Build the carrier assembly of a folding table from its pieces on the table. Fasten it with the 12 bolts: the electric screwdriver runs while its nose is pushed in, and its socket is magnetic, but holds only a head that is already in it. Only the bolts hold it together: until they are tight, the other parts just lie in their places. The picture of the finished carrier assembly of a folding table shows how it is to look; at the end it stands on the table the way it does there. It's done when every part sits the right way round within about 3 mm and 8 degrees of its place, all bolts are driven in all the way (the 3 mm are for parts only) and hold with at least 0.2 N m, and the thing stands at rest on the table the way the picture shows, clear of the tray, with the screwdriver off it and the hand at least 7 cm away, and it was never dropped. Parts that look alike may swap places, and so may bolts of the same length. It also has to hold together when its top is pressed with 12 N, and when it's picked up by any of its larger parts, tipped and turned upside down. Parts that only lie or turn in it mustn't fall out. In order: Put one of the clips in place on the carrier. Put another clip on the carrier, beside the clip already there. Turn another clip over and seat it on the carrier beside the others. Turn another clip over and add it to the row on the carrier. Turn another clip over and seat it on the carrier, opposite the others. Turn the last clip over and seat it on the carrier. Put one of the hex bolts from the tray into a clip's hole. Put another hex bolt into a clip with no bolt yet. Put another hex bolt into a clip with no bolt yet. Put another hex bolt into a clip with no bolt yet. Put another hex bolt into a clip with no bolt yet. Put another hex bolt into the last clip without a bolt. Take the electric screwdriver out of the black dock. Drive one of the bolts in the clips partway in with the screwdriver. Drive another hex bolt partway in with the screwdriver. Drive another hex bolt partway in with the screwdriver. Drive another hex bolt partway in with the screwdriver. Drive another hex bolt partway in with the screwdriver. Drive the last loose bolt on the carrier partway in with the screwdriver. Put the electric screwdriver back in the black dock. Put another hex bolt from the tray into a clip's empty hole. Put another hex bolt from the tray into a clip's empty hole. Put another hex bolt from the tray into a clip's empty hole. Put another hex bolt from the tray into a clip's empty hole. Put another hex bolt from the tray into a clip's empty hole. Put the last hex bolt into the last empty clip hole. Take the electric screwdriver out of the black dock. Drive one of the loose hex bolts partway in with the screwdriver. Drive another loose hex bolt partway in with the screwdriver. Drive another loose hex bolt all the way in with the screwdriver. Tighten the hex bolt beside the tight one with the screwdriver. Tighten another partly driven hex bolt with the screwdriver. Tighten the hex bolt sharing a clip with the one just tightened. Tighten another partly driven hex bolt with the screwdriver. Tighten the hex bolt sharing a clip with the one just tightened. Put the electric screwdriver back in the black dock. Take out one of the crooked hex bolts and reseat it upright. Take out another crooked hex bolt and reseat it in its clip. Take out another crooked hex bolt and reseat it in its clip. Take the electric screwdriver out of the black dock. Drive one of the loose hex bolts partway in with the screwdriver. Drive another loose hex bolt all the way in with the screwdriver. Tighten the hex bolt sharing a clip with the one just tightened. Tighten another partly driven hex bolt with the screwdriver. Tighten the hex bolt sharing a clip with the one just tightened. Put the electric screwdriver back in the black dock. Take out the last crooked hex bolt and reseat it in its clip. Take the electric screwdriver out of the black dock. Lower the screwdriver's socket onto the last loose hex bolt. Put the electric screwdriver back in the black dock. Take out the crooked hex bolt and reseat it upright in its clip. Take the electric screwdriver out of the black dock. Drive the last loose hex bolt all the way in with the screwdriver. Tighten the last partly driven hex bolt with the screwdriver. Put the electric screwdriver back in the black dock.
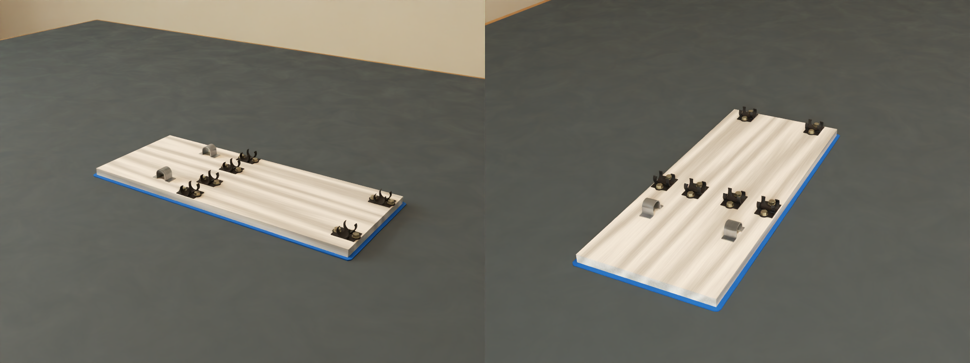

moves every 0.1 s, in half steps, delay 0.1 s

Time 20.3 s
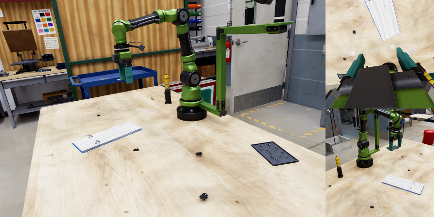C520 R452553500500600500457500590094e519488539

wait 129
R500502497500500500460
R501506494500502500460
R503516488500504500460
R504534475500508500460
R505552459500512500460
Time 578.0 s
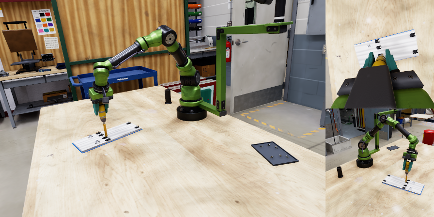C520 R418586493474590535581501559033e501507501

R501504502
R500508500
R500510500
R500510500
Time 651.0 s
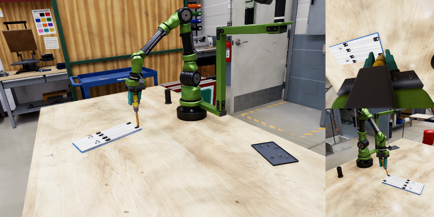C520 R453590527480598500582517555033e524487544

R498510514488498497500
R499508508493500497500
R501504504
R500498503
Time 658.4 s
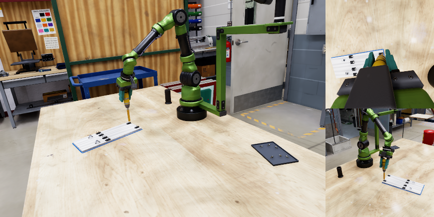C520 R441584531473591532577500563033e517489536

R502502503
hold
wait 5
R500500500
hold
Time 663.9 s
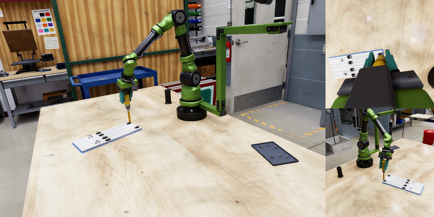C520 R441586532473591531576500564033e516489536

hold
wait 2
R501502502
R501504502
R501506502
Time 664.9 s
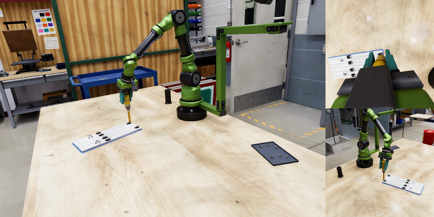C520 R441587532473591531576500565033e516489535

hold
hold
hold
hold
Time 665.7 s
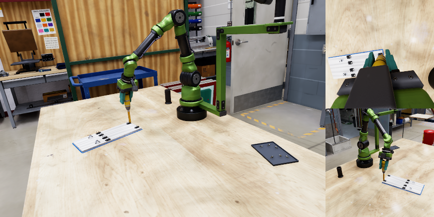C520 R441587532473591531576500565033e516489535

R501504502
R501502502
R501500502
R500498500
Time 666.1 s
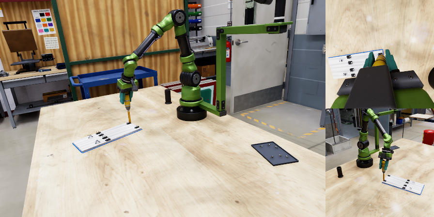C520 R441587532473591531576501565033e516489535

hold
hold
hold
hold
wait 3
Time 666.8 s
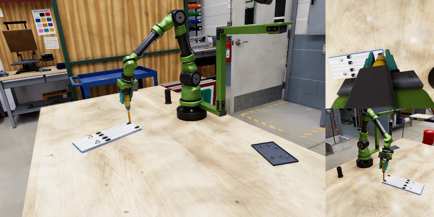C520 R441587532473591531576500564033e516489535

hold
hold
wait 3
R501500502
R501500502498500501500
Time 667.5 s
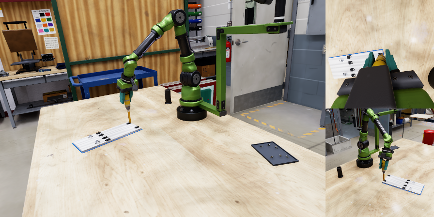C520 R441587532473591531576500564033e516489536

R502500506496500501500
R503500510492500503500
R505502514488502504500
R507504517485502506500
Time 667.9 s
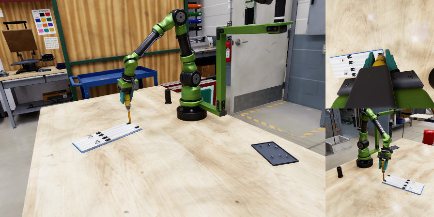C520 R441587533471592527576505564033e518488538

R507504520481500508500
R508506521480500507500
R508508521480500507500
R508508521480502507500
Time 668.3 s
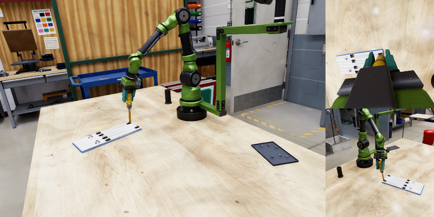C520 R443588538467593513576518562033e524487544

R507510520481500508500
R507510520481500508500
R507510517485500506500
R505510514488500504500
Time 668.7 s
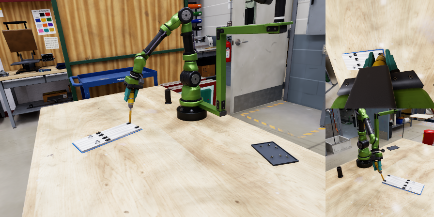C520 R445589542461592499575532558033e528487547

R503508510492498503500
hold
R500500503500500500500
R498494501
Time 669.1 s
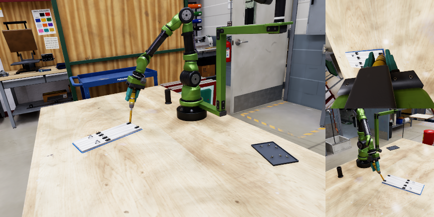C520 R445590543459591493573537557033e528487548

R498486501
R500478500
R500480500
R500486500
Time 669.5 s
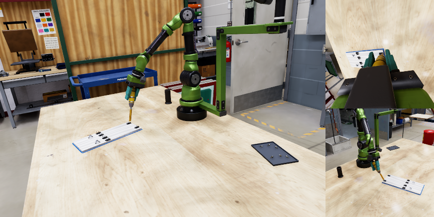C520 R445587544459591494574537557033e531487549

R500492500
hold
hold
hold
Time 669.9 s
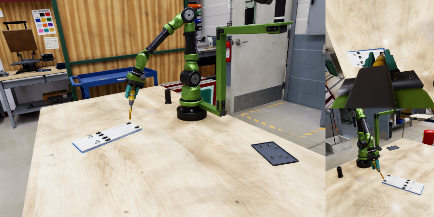C520 R445586544459591494574537557033e531487549

hold
Re499500488
hold
hold
hold
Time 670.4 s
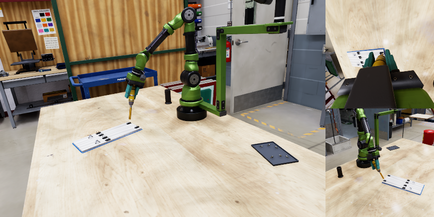C520 R445586544459591494574537557033e531487548

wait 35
R500494500
R500488500
R500476500
R501466502
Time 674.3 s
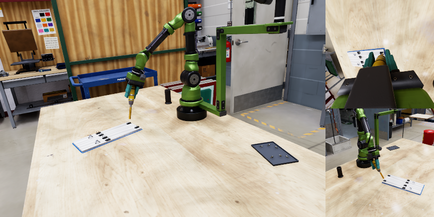C520 R445584544459591494574537557033e533487549

R505464514500504497500
R510470527500508497500
R517478547502514496500
R526480567504520492500
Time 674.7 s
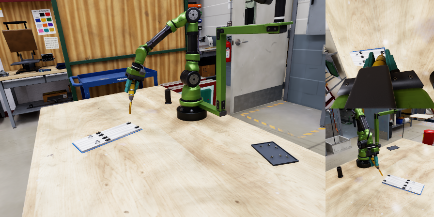C520 R447577548460592496576536554033e539488550

R533480583505524489500
R534480589506526488500
R536480587507526490500
R539478585507528490500
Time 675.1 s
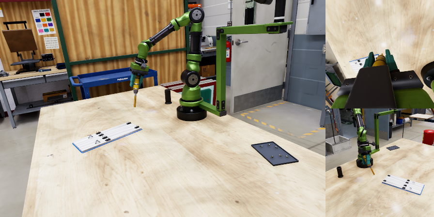C520 R453573565467594506587528541033e543488550

R541478581509528489500
R545478579509528489500
R546478578509528489500
R547478575509528489500
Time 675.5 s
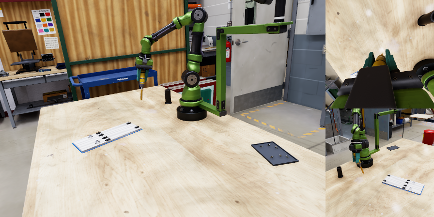C520 R463569582477596517595519523033e546489548

R549478571512526489500
R553478570512526489500
R554478567512526489500
R557480565512526489500
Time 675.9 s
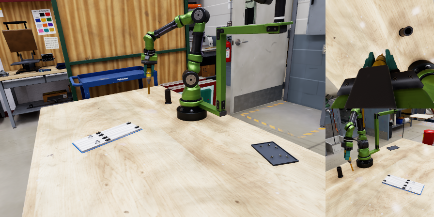C520 R474564598489595528599510505033e546489546

R557480562513526491500
R558482559513526491500
R551484550510524490500
R540486542509518491500
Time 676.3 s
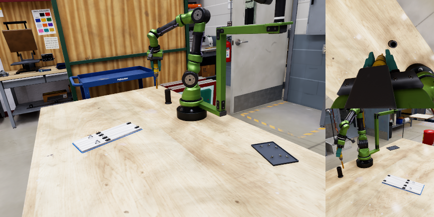C520 R486560611502593537599503487033e545489545

R527494527506512495500
R515504514503506498500
R506510505502502499500
R501512502
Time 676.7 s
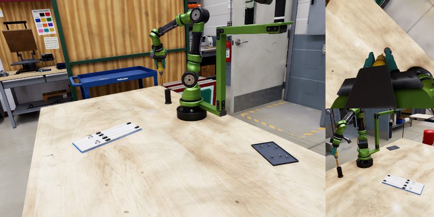C520 R491560616508591540598501479033e544488544

R500508500
R499502498
hold
hold
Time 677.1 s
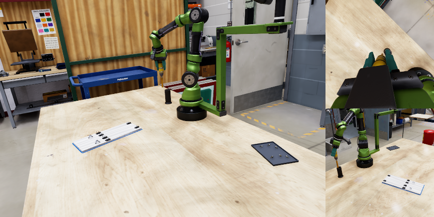C520 R491562616508591540598501479033e544488545

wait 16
R503498500
R509500499
R518500497
R524500495
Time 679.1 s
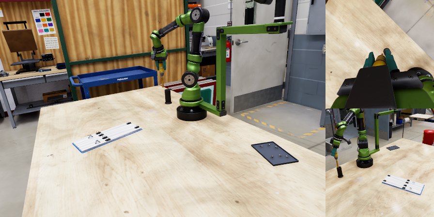C520 R493562616508591540598501479033e546489544

R530502493
R527502493
R521502495
R512506499
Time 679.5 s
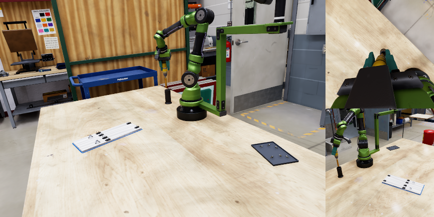C520 R498562614508591540598501479033e551490542

R507514500500502500500
R502526499
R500540500
R500550500
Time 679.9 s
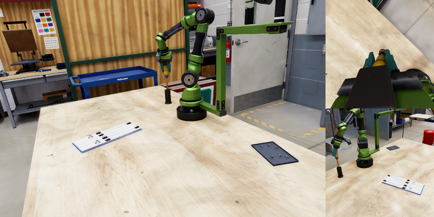C520 R499568615508591540598501478033e549490543

R502556499
R502552499
R500546500
R500534500
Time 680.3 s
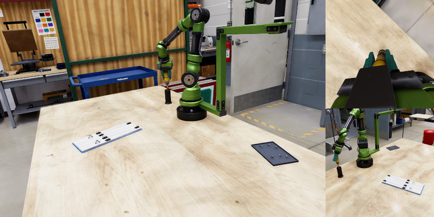C520 R499579615508591540598501478033e543488545

R499522498
R499514498
R500510500
R500510500
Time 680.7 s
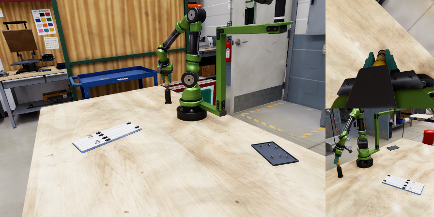C520 R499583615508591540598501478033e540488545

R500512500
R500514500
R500514500
R500512500
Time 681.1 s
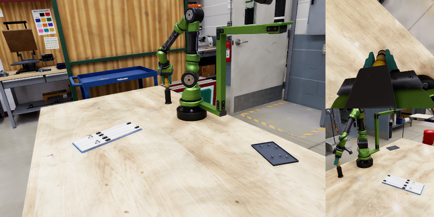C520 R499587615508591540598501478033e537487546

R500510500
hold
R501502502
R501502502
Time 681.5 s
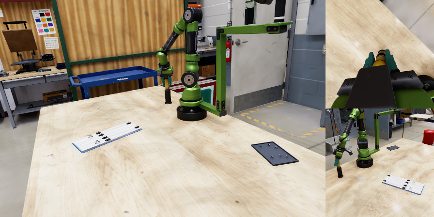C520 R499588614508591540598501478033e536487547

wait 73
R501502502502500499519
hold
hold
hold
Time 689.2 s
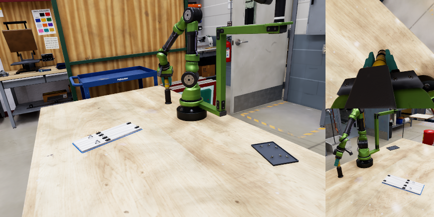C520 R499588614508591540598501478034e536487547

hold
hold
R500498500
R499496498
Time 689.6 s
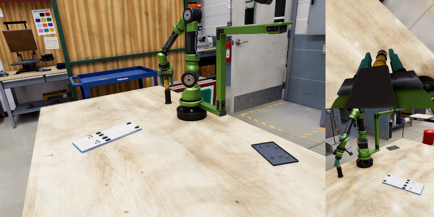C520 R499588614509591540598501478052e536487547

R499488496
R497476490
R497464485
R495452479
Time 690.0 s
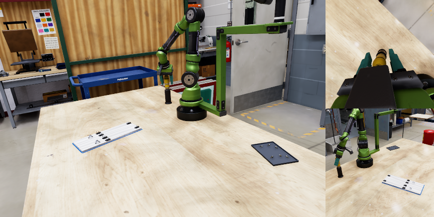C520 R499583612508591540598501478052e541488545

R495444476
R494442475
R495446476e545512494
R495454479
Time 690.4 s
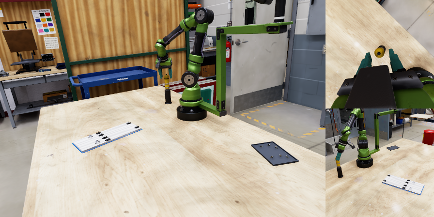C520 R498571607508591541598501478052e552490542

R497466485
R498478494
R500480500
R498470501
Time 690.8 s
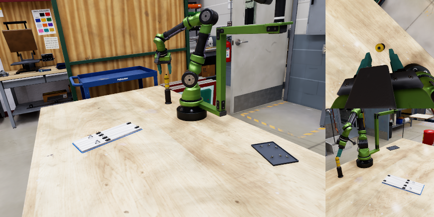C520 R497565605508591540598501478052e555491542

R500466500500500500461
R500474500
R501488502
R501496502
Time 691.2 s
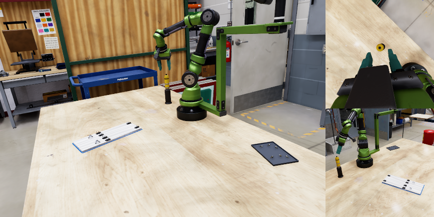C520 R497560605508591541598501478040e557492541

hold
R500500500
hold
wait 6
R498500497499496498500
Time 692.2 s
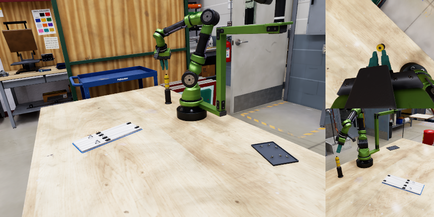C520 R497560605508591540598501478013e557492541

R490502490499490496500
R480506482499484491500
R470508472497474485500
R462512461495466479500
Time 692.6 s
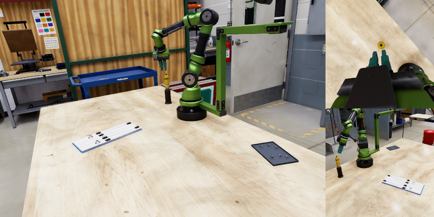C520 R493561602510591540599494490013e555491542

R456514450496456474500
R453518438495448469500
R451522425494440465500
R454526412496432461500
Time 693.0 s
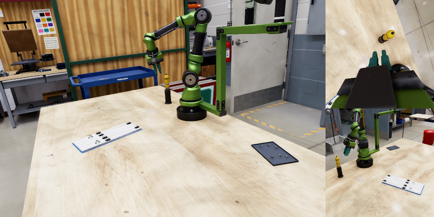C520 R483565589515590542592472527013e546489545

R459528402497424455500
R468530390495420449500
R479532382497416445500
R495534377498410442500
